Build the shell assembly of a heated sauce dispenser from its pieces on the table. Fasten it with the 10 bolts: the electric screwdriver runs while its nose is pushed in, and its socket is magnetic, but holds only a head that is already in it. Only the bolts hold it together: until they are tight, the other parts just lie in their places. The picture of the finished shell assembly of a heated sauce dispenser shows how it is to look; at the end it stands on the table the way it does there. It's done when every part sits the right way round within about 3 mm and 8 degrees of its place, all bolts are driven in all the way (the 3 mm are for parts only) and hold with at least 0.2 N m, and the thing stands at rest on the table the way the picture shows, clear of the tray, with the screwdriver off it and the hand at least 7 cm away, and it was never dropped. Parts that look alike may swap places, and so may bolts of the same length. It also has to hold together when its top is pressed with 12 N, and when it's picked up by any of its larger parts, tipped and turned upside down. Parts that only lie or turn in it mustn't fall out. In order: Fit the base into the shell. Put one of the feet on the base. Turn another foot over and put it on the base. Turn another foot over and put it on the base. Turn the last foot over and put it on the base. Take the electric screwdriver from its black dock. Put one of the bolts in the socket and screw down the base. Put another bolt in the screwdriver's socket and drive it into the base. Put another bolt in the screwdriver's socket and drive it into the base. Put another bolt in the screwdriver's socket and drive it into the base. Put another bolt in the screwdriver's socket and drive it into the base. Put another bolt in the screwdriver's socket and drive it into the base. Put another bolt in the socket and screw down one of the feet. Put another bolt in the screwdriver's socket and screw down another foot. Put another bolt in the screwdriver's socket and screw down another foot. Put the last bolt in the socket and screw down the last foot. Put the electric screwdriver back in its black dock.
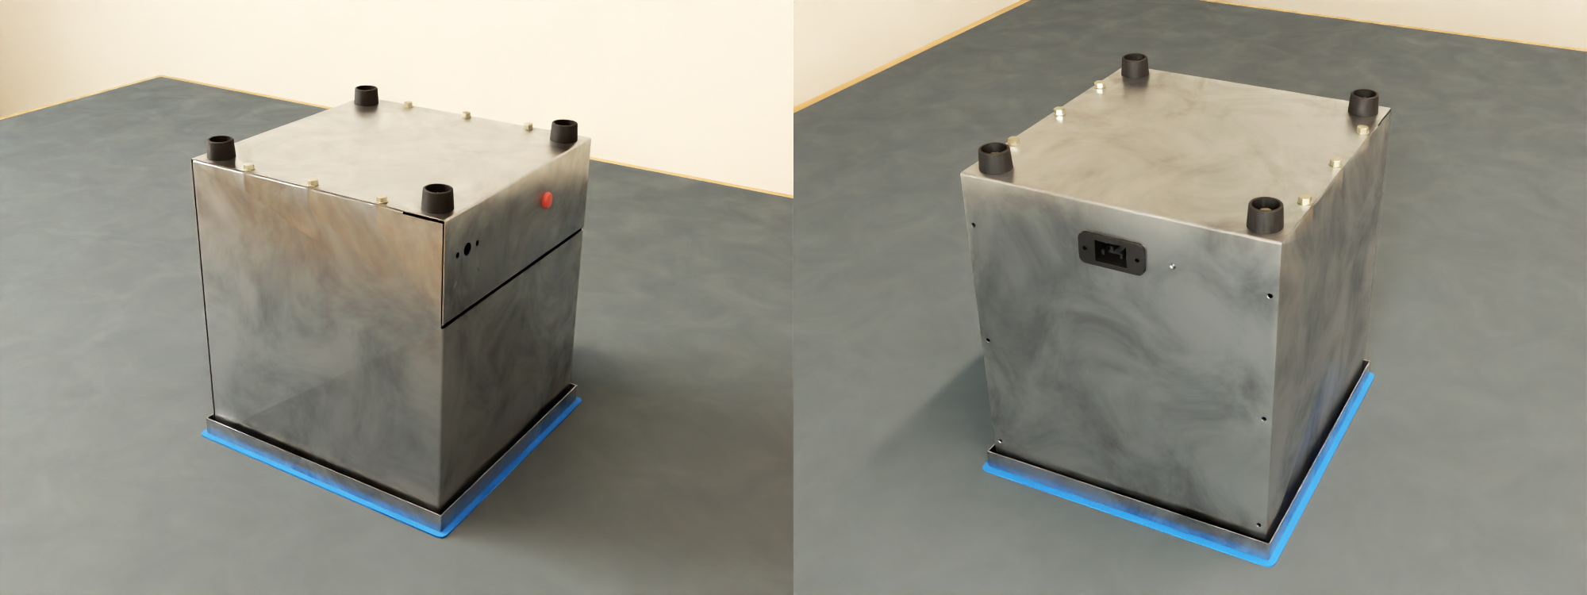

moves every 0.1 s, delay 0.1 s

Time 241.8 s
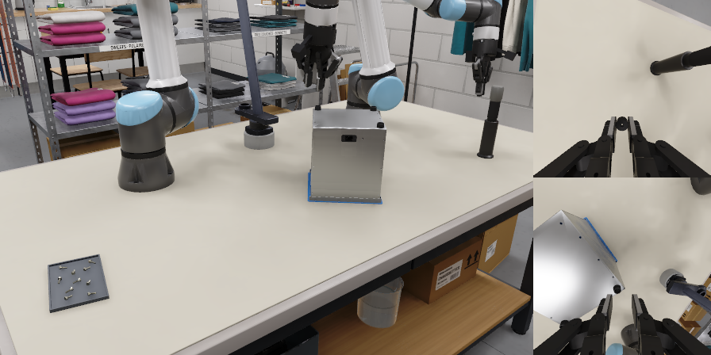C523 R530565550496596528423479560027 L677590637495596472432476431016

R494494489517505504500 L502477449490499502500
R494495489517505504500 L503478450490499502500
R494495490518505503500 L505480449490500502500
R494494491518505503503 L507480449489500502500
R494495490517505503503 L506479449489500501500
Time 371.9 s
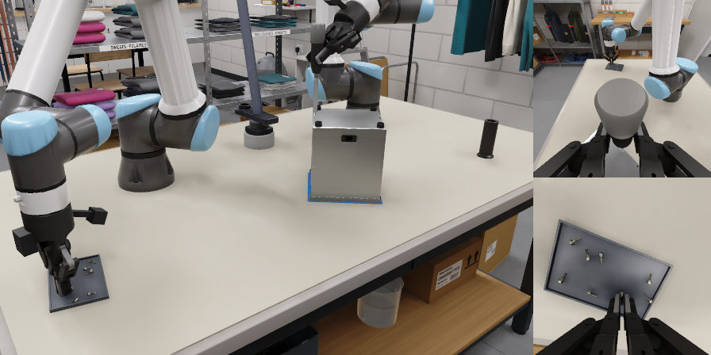C523 R411627423500600501571501430004 L530547538434557452441500581029

R500501500 L500501501
R500501500 L500501501
L501501500
R500500501
hold
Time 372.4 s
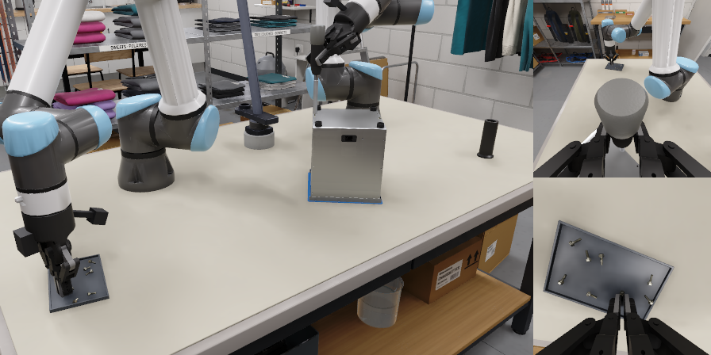C523 R411627423500600501571501430004 L530548538434557452441500581029

hold
hold
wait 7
R500500500500500500495
L500501499
L500502498
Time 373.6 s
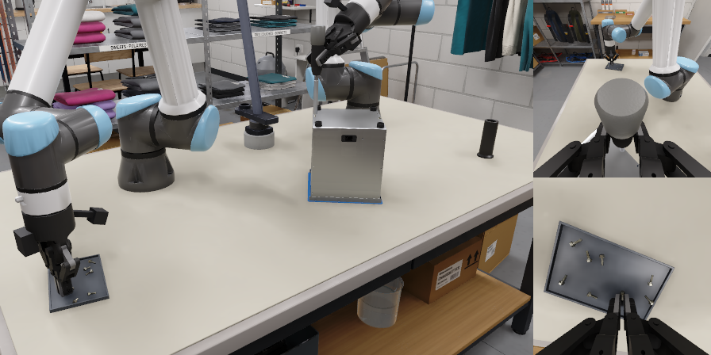C523 R411627423500600501571501430003 L530548538434557452441500581029

L501502498
L501501499
L500501501
L498501504
L499500503
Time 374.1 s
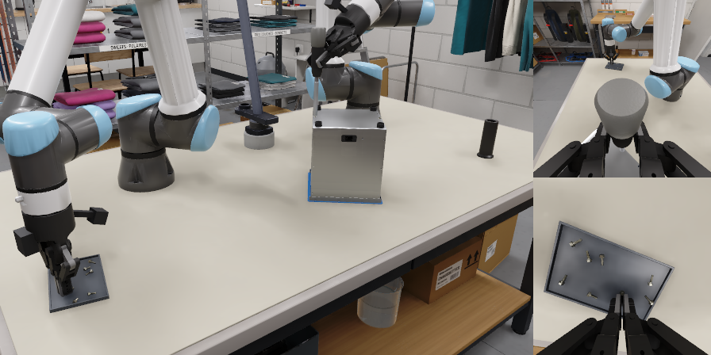C523 R411627423500600501571501430002 L530549537434557452441500581029

L502500501
L500500498
R500500499 L497501497
R500498499
R500496500 L501501500
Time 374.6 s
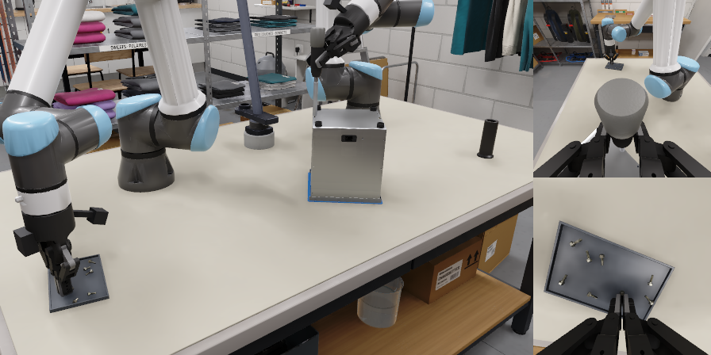C523 R411627423500600501571501430002 L529549537434558452441500581029

R501487501 L502502501
R504479502 L501503500
R515474509504498499500 L500503500
R527474519508495498500 L500504500
R534478524511493498500
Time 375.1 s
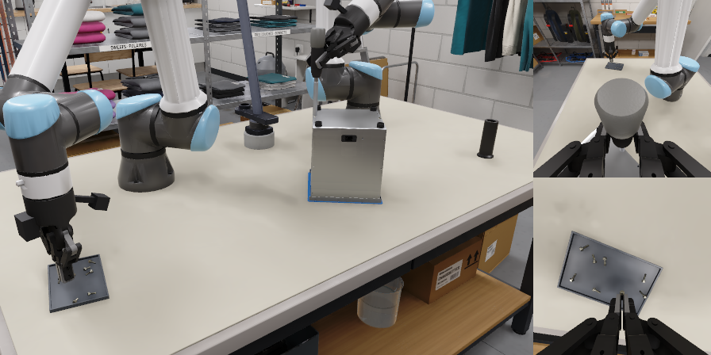C523 R414619425501600503572502431002 L530549538434557452441500581029

R537482525514492497500 L500504500
R538485527516492497500
R538484528516492497500
R536485528517491497500
R533487526517491496500
